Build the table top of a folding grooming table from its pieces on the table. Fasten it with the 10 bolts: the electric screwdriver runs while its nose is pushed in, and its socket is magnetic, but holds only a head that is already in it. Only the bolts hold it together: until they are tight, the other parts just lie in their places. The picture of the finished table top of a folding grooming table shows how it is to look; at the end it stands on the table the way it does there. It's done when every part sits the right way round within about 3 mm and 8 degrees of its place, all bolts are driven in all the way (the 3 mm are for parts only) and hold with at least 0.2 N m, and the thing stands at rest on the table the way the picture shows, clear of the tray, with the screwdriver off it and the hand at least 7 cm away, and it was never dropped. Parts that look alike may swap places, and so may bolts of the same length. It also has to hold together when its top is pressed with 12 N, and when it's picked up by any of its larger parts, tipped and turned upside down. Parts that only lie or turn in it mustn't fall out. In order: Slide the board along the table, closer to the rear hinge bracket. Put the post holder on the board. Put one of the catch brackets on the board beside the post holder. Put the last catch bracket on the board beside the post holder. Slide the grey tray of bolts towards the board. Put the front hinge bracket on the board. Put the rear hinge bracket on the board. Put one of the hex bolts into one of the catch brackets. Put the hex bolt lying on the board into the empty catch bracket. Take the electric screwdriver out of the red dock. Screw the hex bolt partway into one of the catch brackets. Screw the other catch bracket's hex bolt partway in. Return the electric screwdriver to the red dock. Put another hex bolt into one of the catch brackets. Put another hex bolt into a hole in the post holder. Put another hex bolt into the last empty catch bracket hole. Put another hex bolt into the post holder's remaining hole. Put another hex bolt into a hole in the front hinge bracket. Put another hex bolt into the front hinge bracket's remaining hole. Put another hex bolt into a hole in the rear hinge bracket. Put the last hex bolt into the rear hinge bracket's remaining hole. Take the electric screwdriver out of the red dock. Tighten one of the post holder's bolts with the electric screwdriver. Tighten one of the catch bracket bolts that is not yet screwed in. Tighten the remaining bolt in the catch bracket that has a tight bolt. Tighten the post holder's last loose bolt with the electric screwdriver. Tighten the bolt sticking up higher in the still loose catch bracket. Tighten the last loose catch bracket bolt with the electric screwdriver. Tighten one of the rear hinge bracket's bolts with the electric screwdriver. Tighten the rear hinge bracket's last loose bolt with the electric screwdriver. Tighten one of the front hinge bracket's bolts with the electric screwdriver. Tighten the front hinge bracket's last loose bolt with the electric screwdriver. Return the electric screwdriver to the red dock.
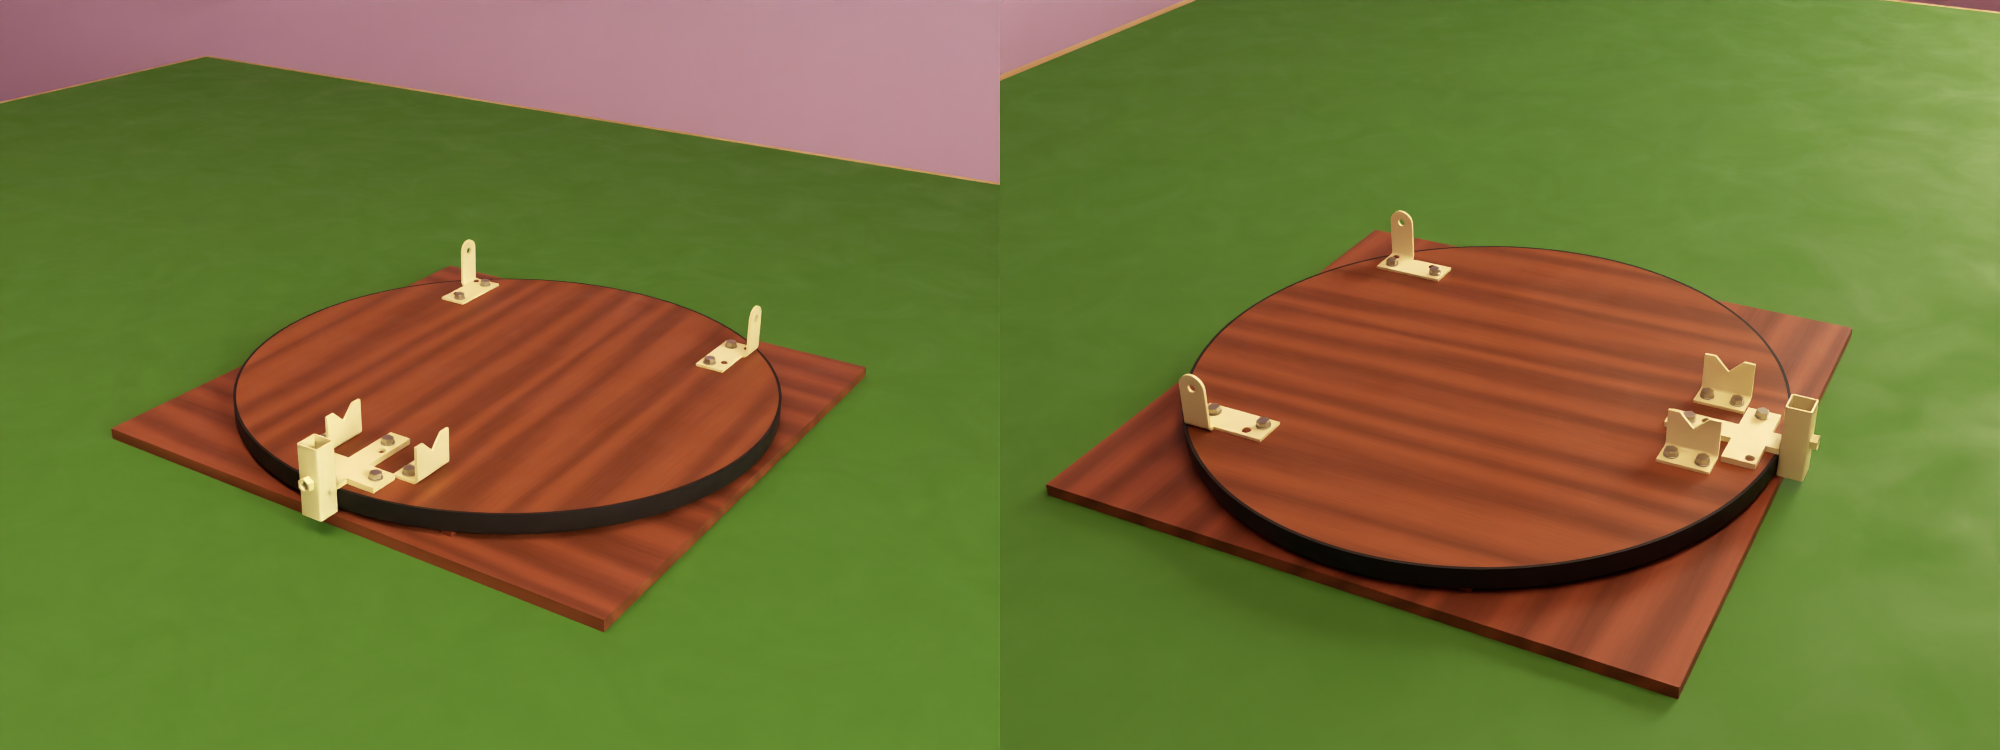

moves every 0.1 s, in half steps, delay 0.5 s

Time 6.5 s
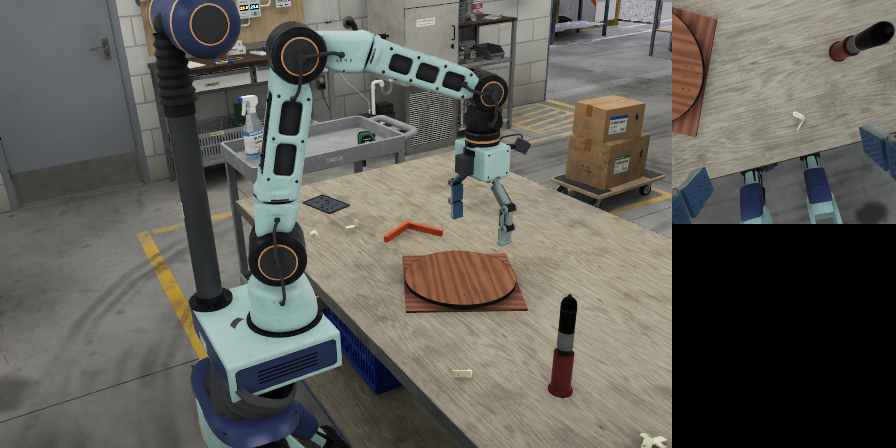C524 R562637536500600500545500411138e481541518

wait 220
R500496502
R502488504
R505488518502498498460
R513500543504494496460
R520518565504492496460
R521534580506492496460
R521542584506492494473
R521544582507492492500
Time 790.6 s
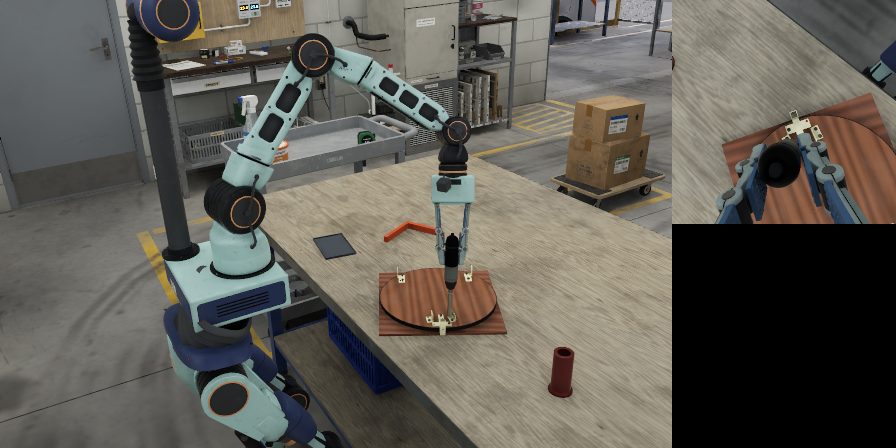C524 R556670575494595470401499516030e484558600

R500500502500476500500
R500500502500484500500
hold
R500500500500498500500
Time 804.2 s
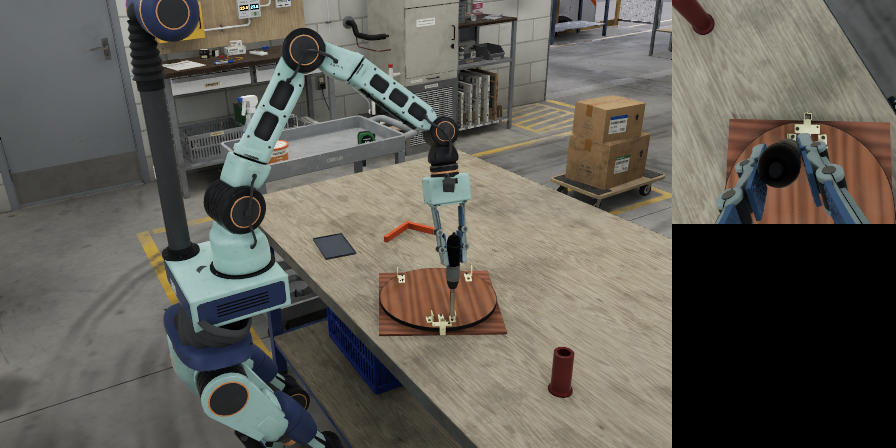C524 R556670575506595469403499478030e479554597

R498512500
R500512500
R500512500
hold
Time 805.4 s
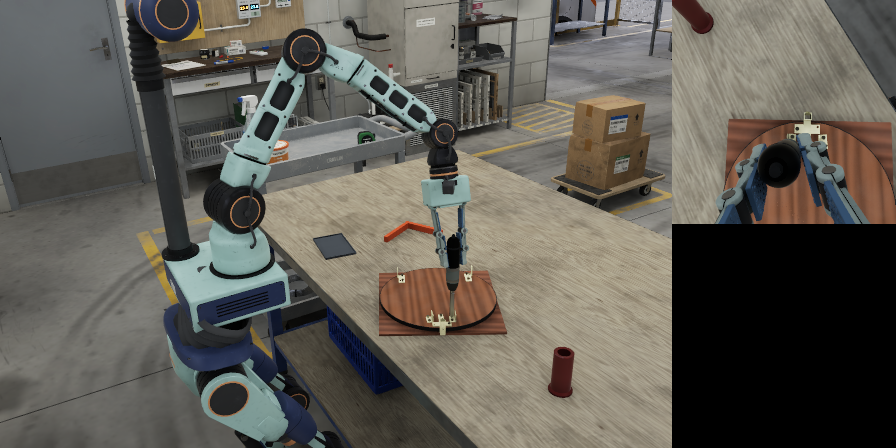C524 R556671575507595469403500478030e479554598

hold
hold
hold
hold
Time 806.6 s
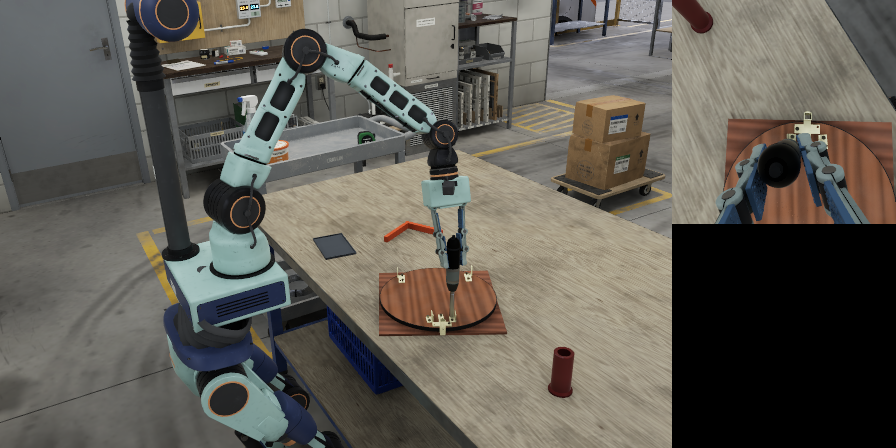C524 R556672575507595469403499478030e480554598

hold
hold
hold
hold
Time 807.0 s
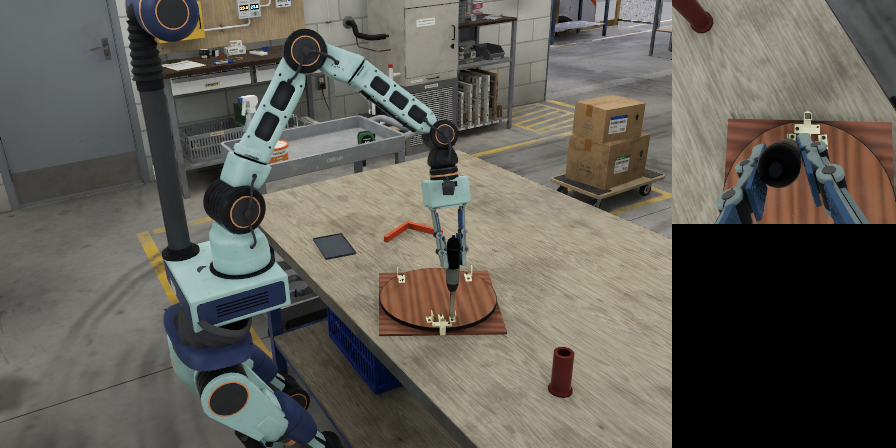C524 R556672575507595469403500478030e480554598

hold
hold
hold
hold
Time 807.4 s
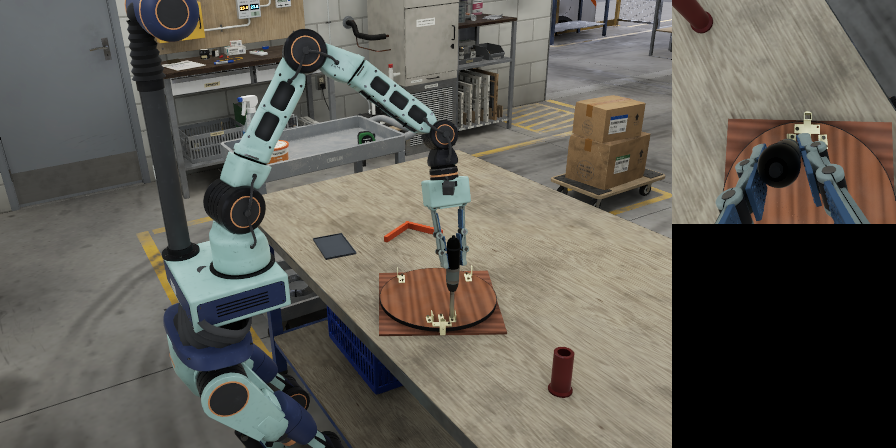C524 R556672575507595469403500478030e480554598

hold
hold
hold
hold
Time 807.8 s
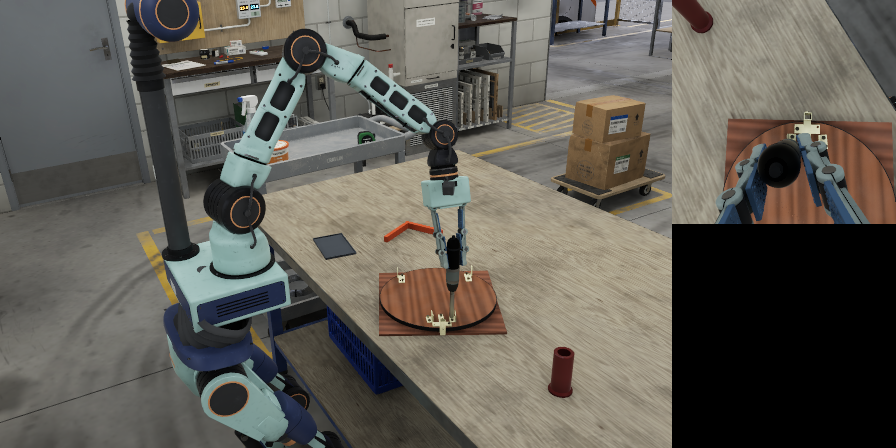C524 R556672575507595469403500478030e480554598

hold
hold
hold
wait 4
R500506500
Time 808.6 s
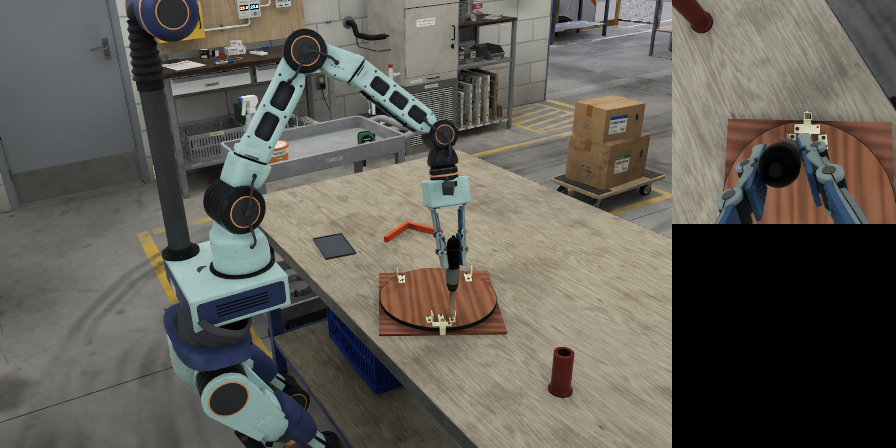C524 R556672575507595469403500478030e480554598

R500504500
R500502500
R500498500
R500496500
R500494500
R500494500
R500490500
R500490500
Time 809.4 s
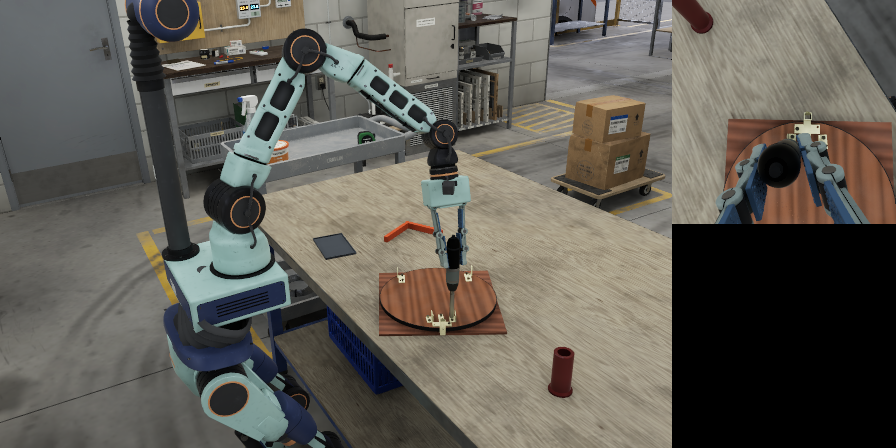C524 R556671575507595469403500478030e479554598

R500492500
R500496500
R500496500
hold
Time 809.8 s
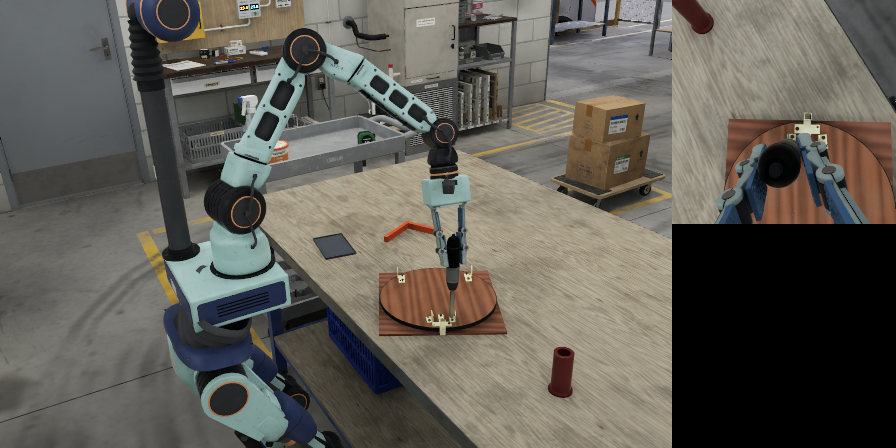C524 R556671575507595469402500478030e479554597

hold
hold
hold
hold
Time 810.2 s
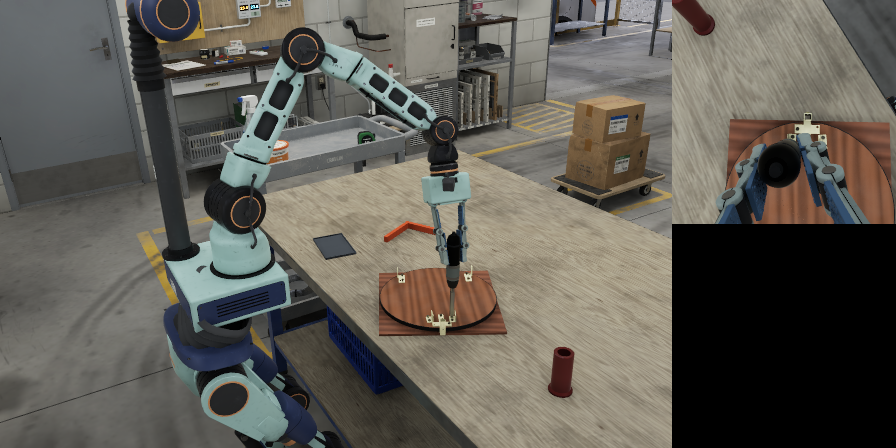C524 R556669575507595469402500478030e478554597

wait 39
R500496500
R500488500
R500480500
R496480494500500498500
R493486484500500496500
R492494475500500494500
R492498473498500494500
R493498482
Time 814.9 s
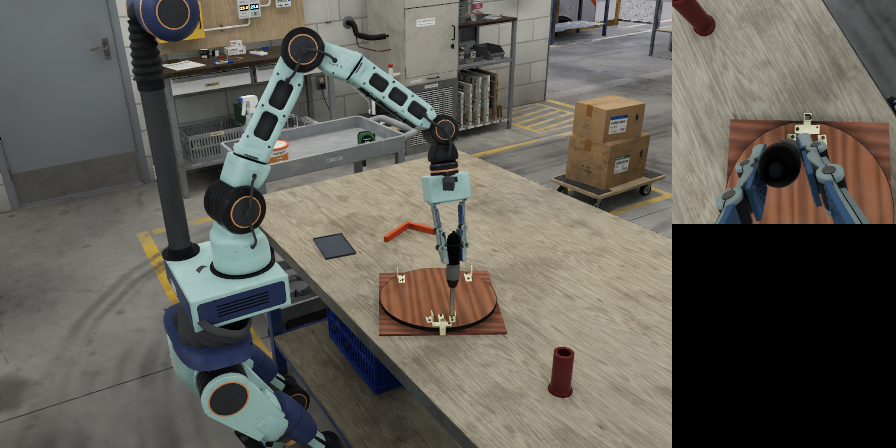C524 R556668575507595469402500478030e478553597

hold
hold
hold
hold
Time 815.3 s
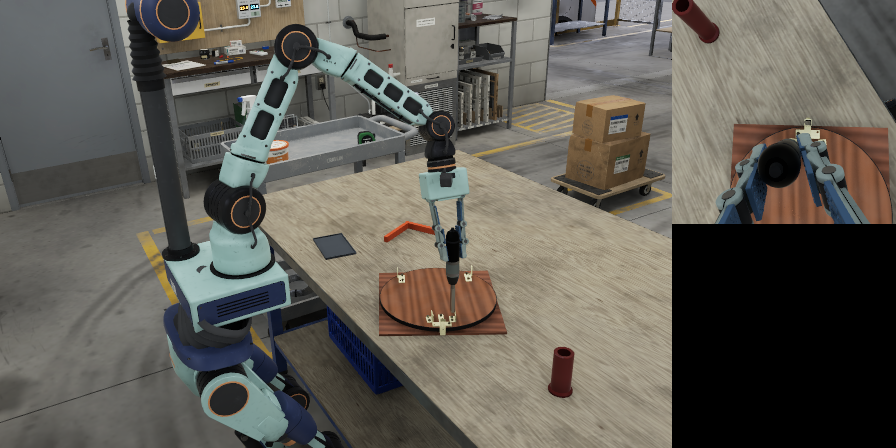C524 R555666572509595470403502478030e475551595

hold
hold
hold
hold
